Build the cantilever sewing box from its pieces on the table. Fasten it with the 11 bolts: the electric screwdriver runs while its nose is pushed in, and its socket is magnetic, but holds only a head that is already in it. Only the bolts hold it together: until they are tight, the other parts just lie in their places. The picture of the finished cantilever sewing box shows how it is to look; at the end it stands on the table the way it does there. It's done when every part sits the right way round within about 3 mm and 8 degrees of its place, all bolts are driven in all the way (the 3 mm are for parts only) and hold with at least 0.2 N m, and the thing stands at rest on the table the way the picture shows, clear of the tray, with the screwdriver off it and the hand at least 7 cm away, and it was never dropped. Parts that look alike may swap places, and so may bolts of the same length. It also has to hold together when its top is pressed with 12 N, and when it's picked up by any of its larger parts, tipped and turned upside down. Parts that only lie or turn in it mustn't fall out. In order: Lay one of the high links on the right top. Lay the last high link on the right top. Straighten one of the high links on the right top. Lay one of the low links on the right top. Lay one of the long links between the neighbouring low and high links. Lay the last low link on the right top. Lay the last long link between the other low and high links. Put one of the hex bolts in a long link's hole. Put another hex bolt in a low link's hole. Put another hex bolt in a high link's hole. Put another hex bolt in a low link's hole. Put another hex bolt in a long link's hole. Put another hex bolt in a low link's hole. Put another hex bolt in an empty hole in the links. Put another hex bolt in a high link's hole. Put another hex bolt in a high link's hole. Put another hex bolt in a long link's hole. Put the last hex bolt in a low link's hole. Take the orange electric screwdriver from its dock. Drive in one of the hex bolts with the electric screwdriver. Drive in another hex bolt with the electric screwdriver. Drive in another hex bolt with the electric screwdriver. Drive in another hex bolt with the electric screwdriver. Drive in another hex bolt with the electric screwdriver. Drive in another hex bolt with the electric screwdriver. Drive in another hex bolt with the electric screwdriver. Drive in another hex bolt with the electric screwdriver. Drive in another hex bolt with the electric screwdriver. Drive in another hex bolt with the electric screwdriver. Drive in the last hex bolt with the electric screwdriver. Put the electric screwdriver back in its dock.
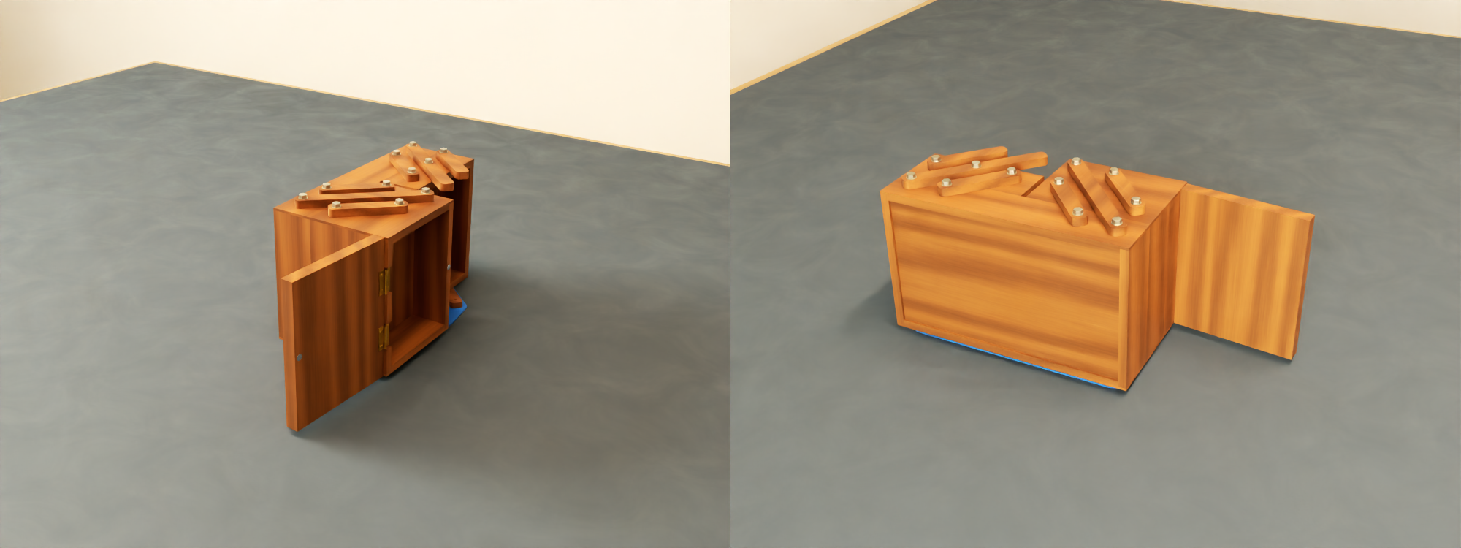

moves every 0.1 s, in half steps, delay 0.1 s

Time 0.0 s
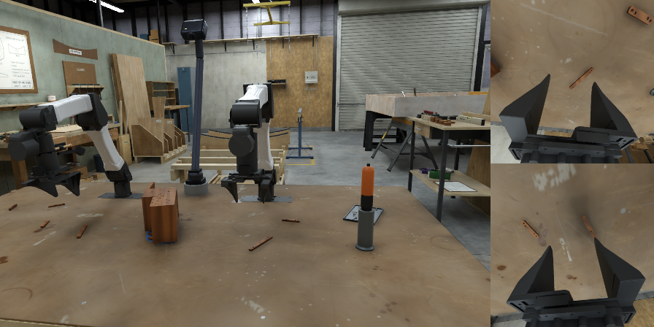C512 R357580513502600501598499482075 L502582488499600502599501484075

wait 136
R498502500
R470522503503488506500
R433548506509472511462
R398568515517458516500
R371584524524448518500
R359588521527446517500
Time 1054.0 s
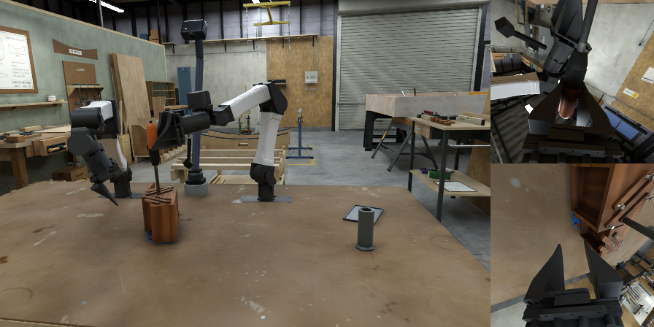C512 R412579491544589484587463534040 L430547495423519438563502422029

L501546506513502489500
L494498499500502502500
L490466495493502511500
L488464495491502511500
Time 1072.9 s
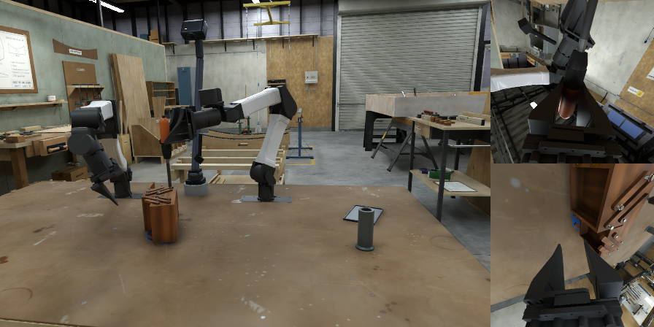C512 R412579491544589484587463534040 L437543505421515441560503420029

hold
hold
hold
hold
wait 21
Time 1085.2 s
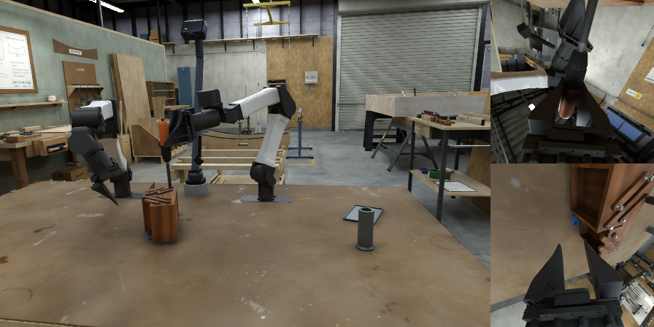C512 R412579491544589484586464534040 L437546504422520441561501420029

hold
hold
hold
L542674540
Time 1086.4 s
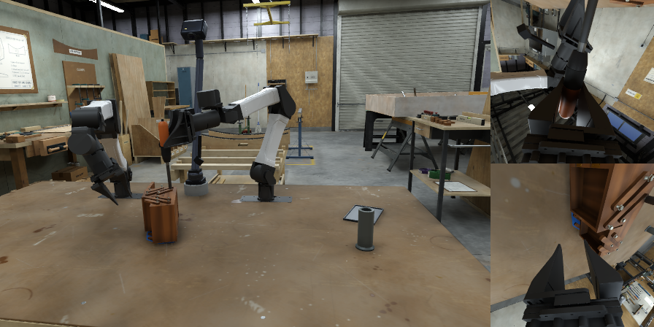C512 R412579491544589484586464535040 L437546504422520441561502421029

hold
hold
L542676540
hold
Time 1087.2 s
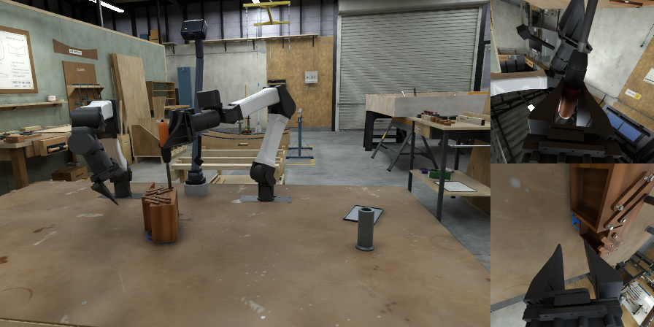C512 R412579491544589484586464535040 L437547504422520441561502421029

hold
hold
hold
L531636531536502461500
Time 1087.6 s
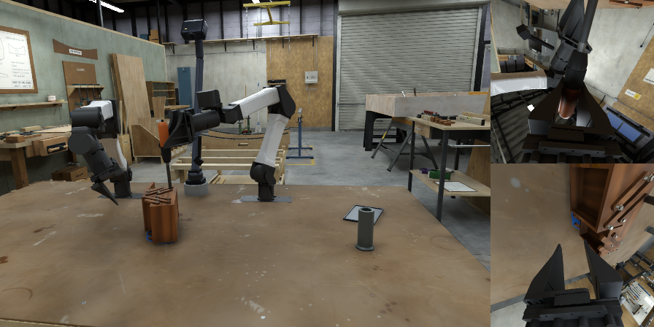C512 R412579491544589484586464535040 L437547504422520440561502421029

L512574517520502480500
L501522506507502495500
L492478499495502508500
L490464495491502509500
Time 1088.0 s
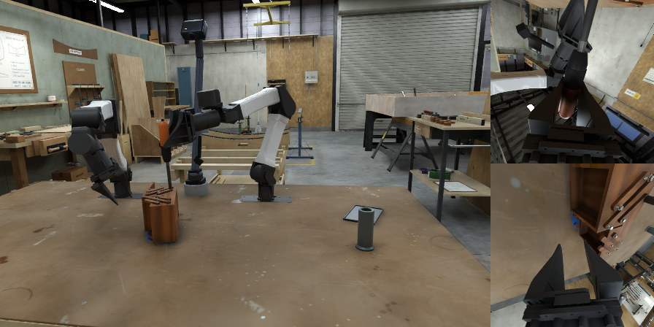C512 R412579491544589484586464535040 L437545504422518440561503421029

L488466495491502509500
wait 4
L490462495489502509500
L496428500484500521500
L500396502479500528500
L502386504475500528500
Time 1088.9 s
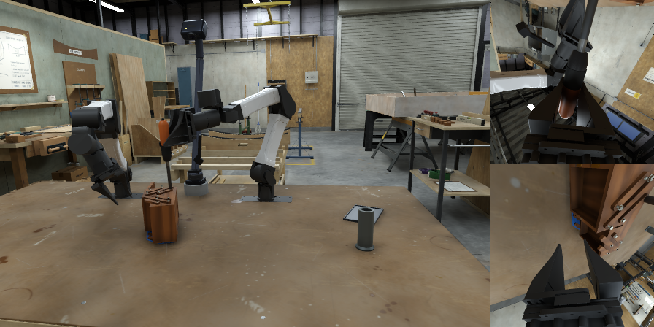C512 R412579491544589484586464535040 L437545504422517440561504421029

L504380504471500527500
L503380506473500530500
L503384506477500530500
L500408504480500522500
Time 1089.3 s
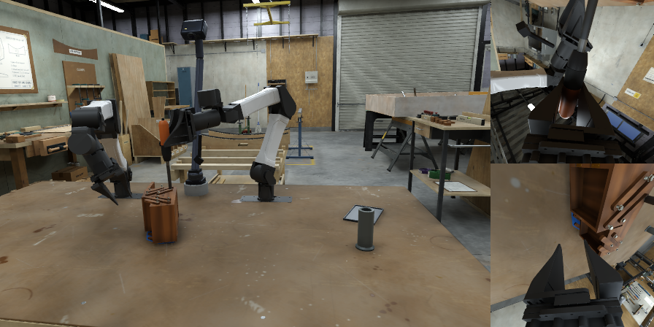C512 R412579491544589484586464535040 L438542505421515440561504421029

L496440500487500515500
L492458495489500511500
hold
hold
hold
hold
hold
hold
hold
hold
hold
L492460495
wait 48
R501482494492502497500 L494452495
R507470489488514483500 L500430502487500515500
R513460493485528470500 L503418510487502515500
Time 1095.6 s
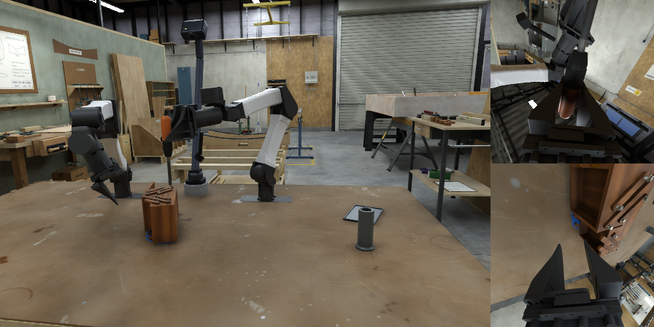C512 R412578491544589484587464534040 L438541505421514440561504421029

R510456517488536461500 L499426530487508513500
R502450538490542457500 L494430548485514513500
R493450550492538461500 L487418553480516518500
R489460553495532467500 L486414547478516522500
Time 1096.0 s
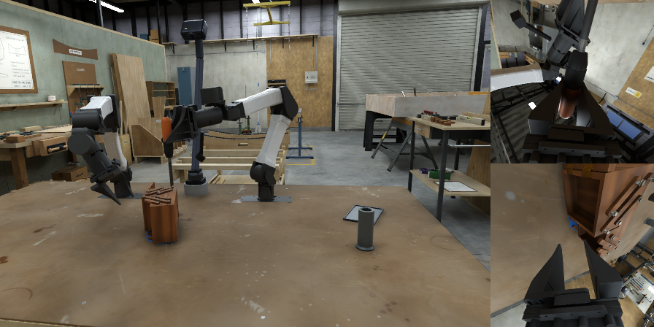C512 R412578496550584478586455523040 L438541508420516442559504419029

R492472547496524476500 L489428531
R494484538498516482500 L492448517
R498488522 L491470505485504511500
L490484501487504509500
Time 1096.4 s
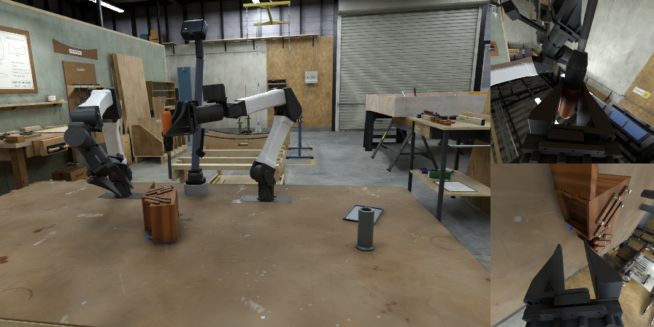C512 R409576505554579472584447513040 L437539513417512446555504417029

L490480499489504509500
L488472497
L486466495
L486466495
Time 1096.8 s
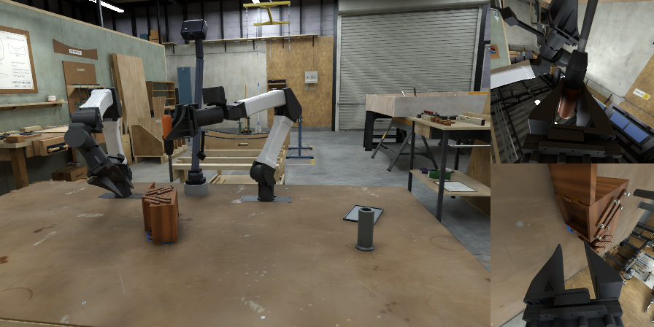C512 R409576505555579472583446512040 L437541513417514446555503417029

hold
hold
hold
hold
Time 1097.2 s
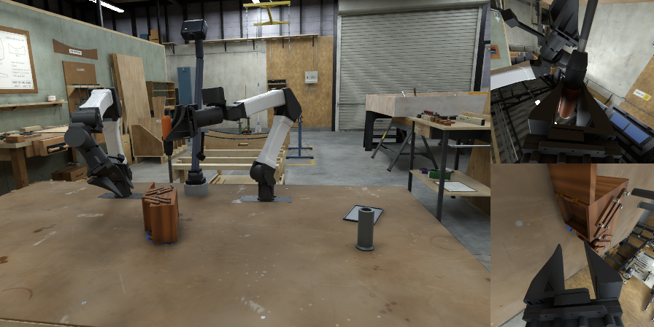C512 R409576505555579472583446512040 L437542513417514446555504416029

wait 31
L490458497487502513500
L494450495483502512500
L497440494481500512500
L499436494
L499436494481500514500
hold
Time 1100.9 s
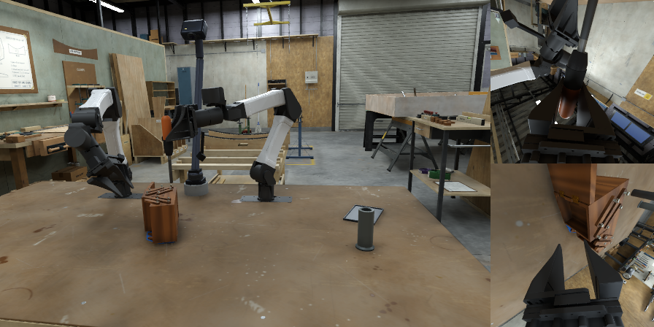C512 R409576505555579472583446512040 L437542513417514446555502416029

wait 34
L494438495
L493438493484500517500
L491440491486500519500
L489444489486500517500
L489448489
L487452489489500515500
L489458489491500513500
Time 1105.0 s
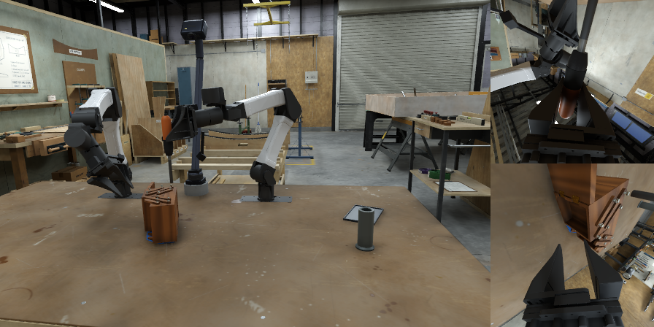C512 R409576505555579472583446512040 L437542512417515446555502417029

L489466491491500511500
L493472491493500507500
L499470494491498505500
L505470494490498503500
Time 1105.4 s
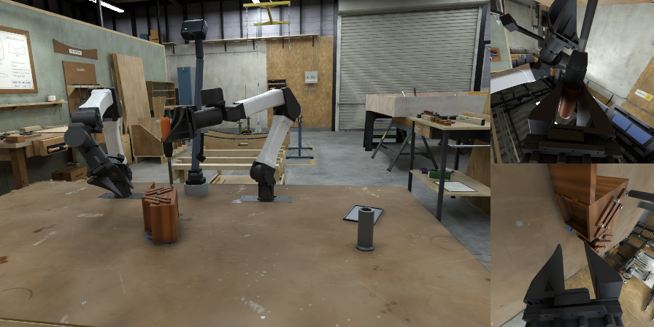C512 R409576505555579472583446512040 L437543512417516446555501417029

L507470495
hold
L508470497490496503500
hold
L508470497
L509470495490496503500
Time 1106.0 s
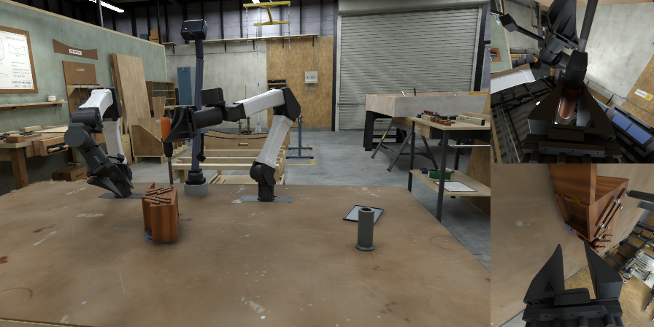C512 R409576505555579472583446512040 L437543512418516445555501417029

hold
L509470495490498503500
hold
hold
L506470497
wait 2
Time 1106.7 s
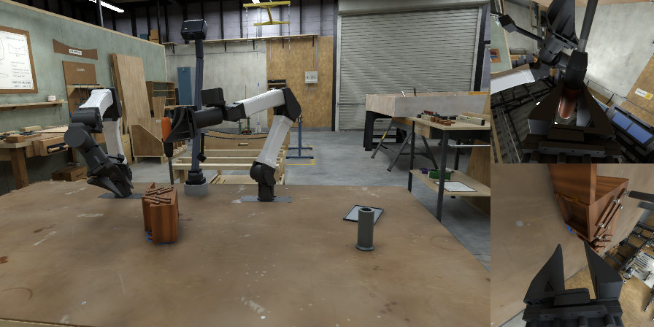C512 R409576505555579471583446512040 L437543512418516445556500417029

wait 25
L504456498489498509500
L502434498484500517500
L502422498484500521500
L502420498
L498424498486500523500
L491432493490498523500
L487438493492498523500
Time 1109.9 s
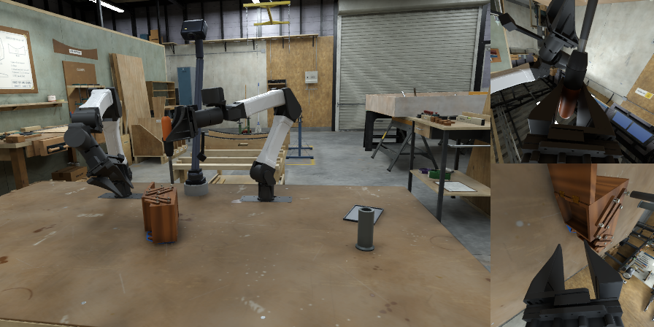C512 R409576505555579471583446512040 L437542512418515445556501417029

hold
hold
hold
hold
hold
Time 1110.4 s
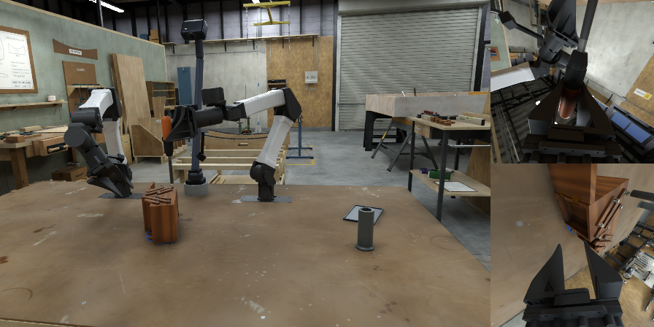C512 R409576505555579471583446512040 L437542512418515445556502417029

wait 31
L489444491490500519500
L489452493494500518500
L488458495495500516500
L491462493495500514500
L491466491493500509500
L495470487491498507500
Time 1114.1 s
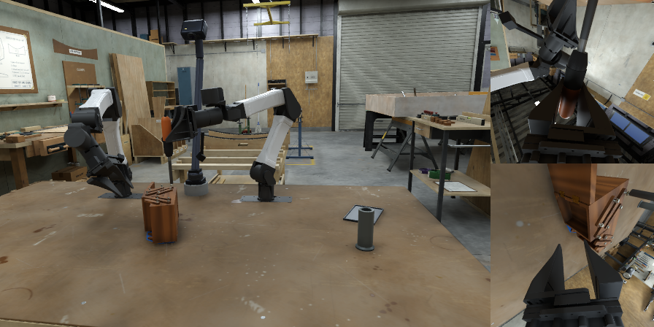C512 R409576505555579471583446512040 L437542512418516445556503417029

L497476486490498503500
L499482484490496501500
L497486488492498501500
L490486495501500506500
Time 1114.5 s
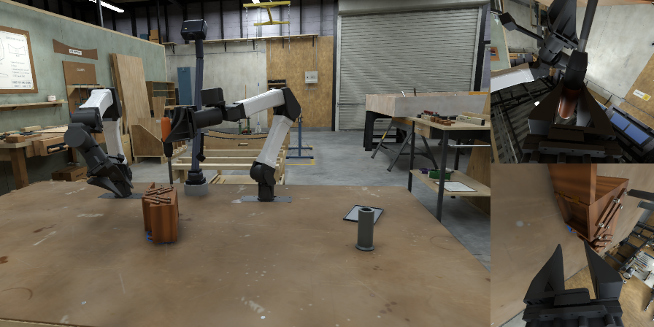C512 R409576505555579471583446512040 L437543512418516445556502417029

L488486501505502511500
L488486501
L490486497503500508500
L497486488494498501500
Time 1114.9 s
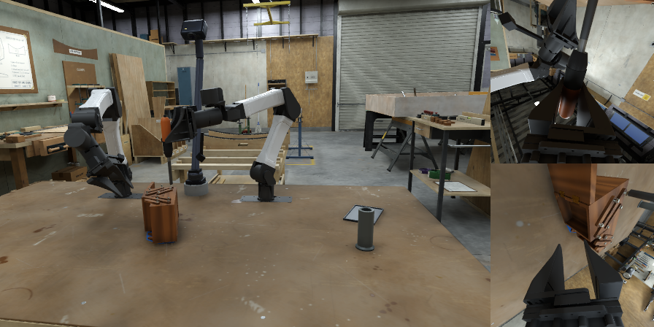C512 R409576505555579471583446512040 L436543512418516445556503417029

L502488482488496499500
L502488482488496497500
L497488486492498499500
L490488495501500506500
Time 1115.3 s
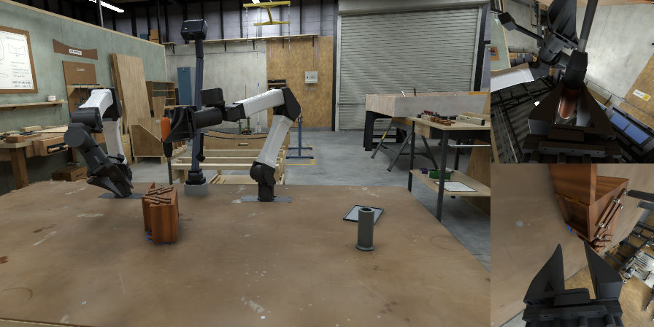C512 R409576505555579471583446512040 L436543512418516445556502417029

L488490501507502511500
L488490503
L490490499503500506500
L497488490494498501500
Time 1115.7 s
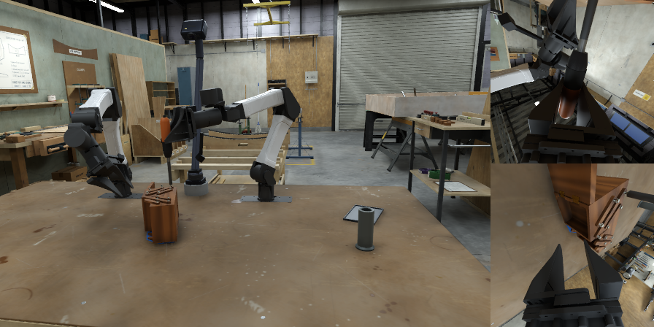C512 R409576505555579471583446512040 L436543512418516445556503417029

L501486484490496499500
L502486482488496499500
L499486488494498501500
L492486497501502506500
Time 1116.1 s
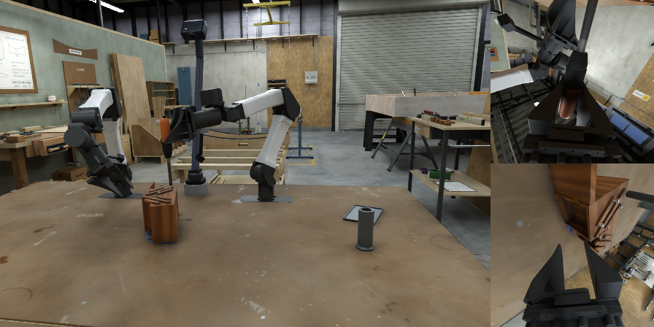C512 R409576505555579471583446512040 L436543511418516445556502417029

L490486503505504509500
L488486503507504511500
L492488499503502506500
L499488492494498501500
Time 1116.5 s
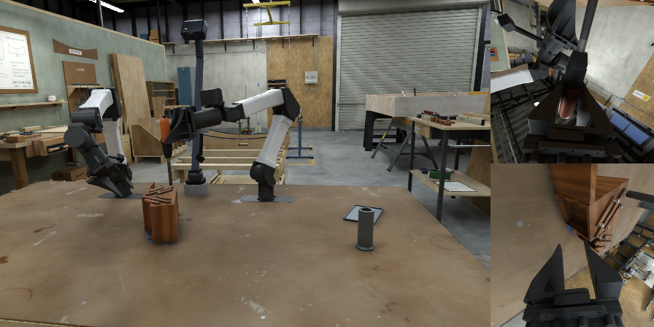C512 R409576505555579471583446512040 L436543511418516445556503417029

L501488488490498499500
L501488490
L499488490
hold
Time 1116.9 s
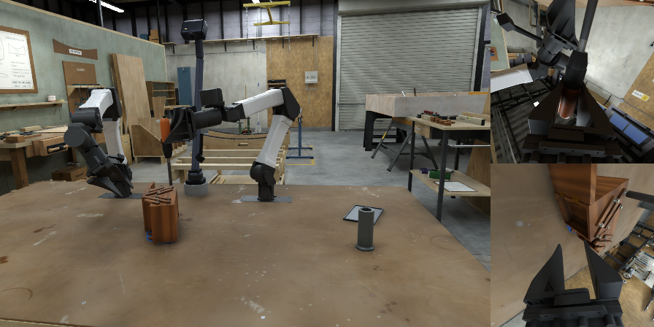C512 R409576505555579471583446512040 L436543511418516445556503417029

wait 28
L503504494496498496500
L508536501507498487500
L515572509518500478500
L525608516527498466500
L534640523536498457500
L541666530543498450500
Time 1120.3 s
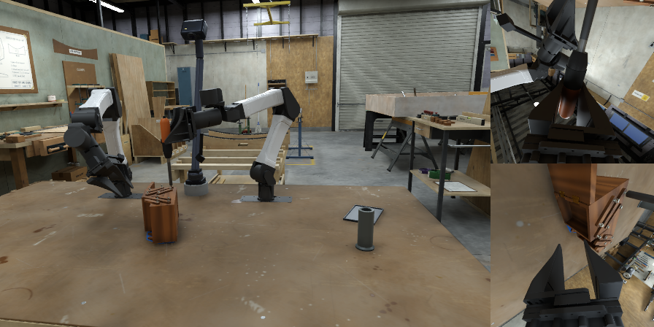C512 R409576505555579471583446512040 L436544511418517445556502417029

L547680535547498444500
L547680535
L549678537
hold
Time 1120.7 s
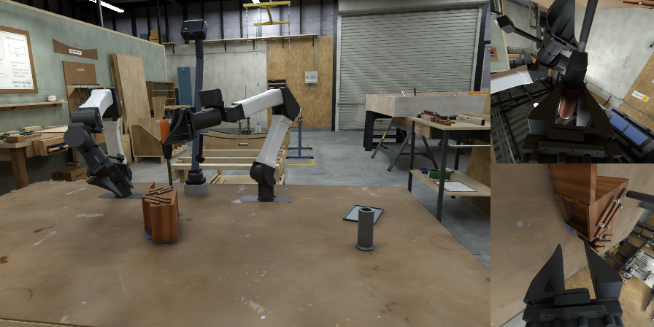C512 R409576505555579471583446512040 L436545511419519445556501417029

L547672536
L545672534
hold
hold
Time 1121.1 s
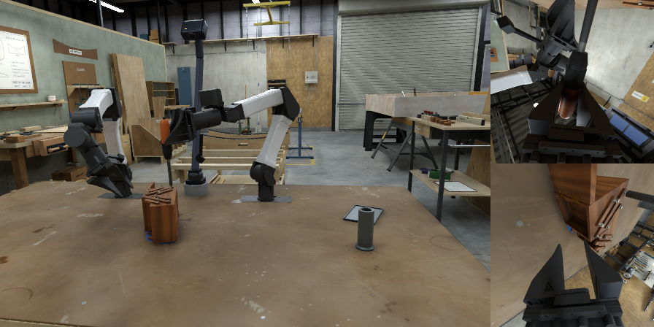C512 R409576505555579471583446512040 L436546511419519445556502417029

hold
hold
hold
hold
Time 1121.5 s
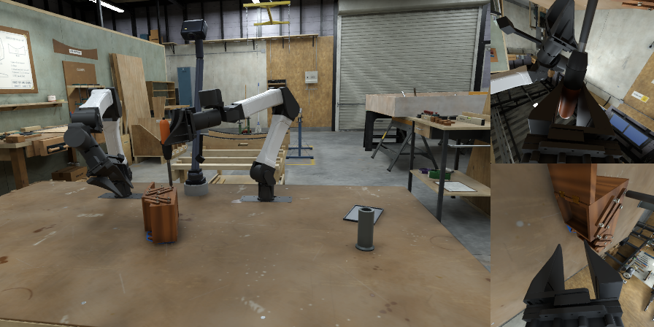C512 R409576505555579471583446512040 L436546511419520445556502417029

hold
L545670534
hold
hold
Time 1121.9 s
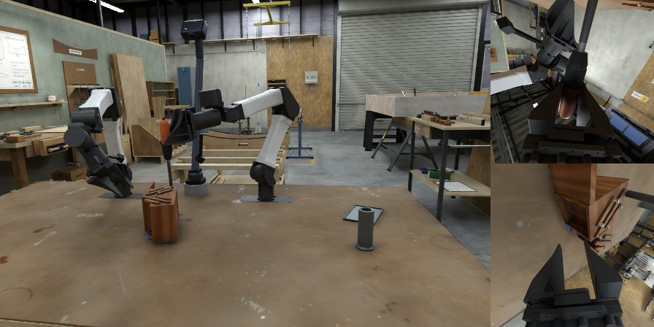C512 R409576505555579471583446512040 L436546511419520445556502417029

hold
hold
L547670535
hold
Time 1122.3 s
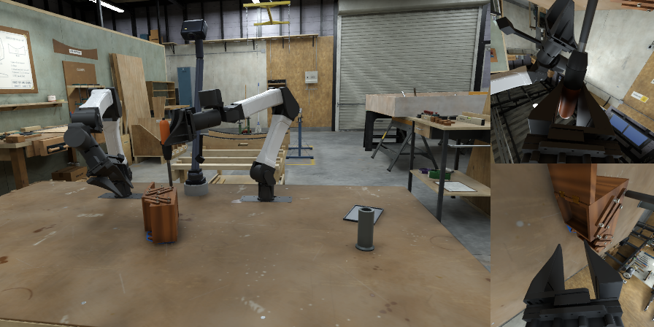C512 R409576505555579471583446512040 L436546511419520445556502418029

hold
hold
L545672534543500448500
hold
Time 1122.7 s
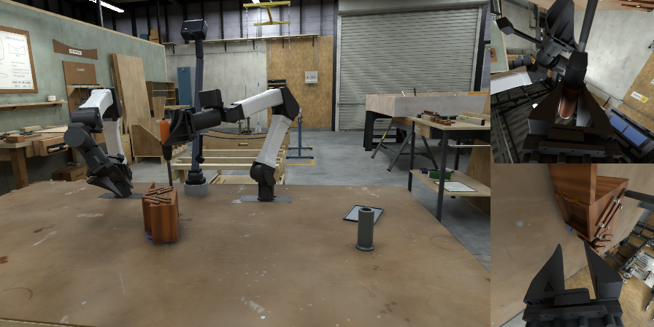C512 R409576505555579471583446512040 L436546511419520445557502418029

hold
hold
L547670536
hold
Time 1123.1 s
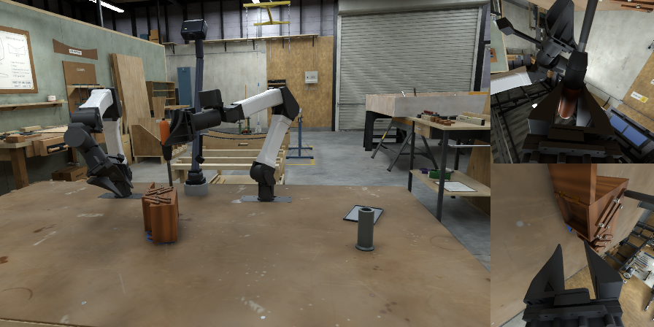C512 R409576505555579471583446512040 L436546511419520445557502418029

hold
L545672536
hold
hold
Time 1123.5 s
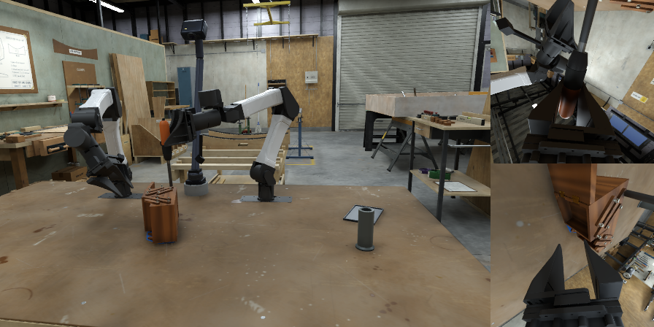C512 R409576505555579471583446512040 L436546511419520445557502418029

L547672536543500448500
hold
hold
hold
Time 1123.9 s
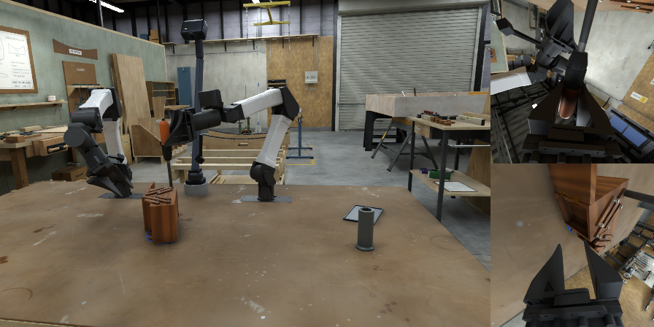C512 R409576505555579471583446512040 L436546511419520445557502418029

hold
hold
hold
hold
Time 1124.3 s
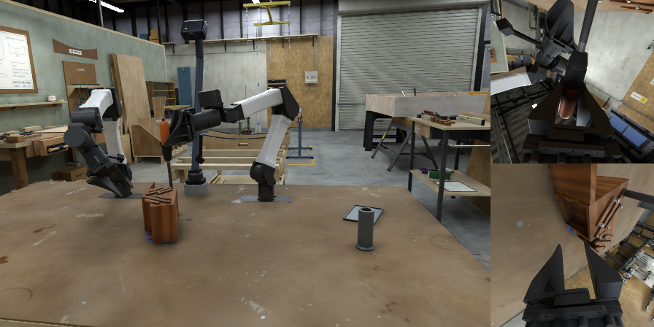C512 R409576505555579471583446512040 L436547511419520445557502418029

hold
hold
hold
hold
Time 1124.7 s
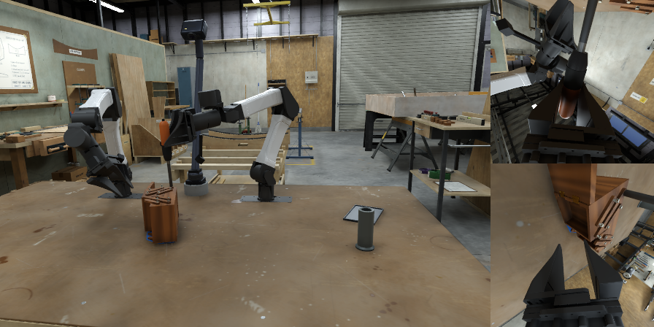C512 R409576505555579471583446512040 L436547511419520445557502418029

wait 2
L537642532536500457500
L521584516520500476500
L508530505507500493500
L498486498498500504500
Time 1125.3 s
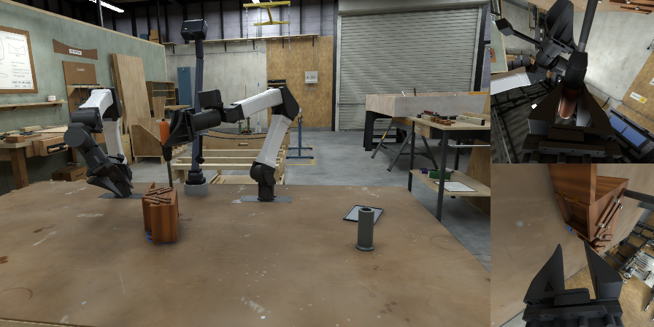C512 R409576505555579471583446512040 L436546511419520445557503418029

L490466495491502509500
L491468493491502509500
L491468493
L491470493
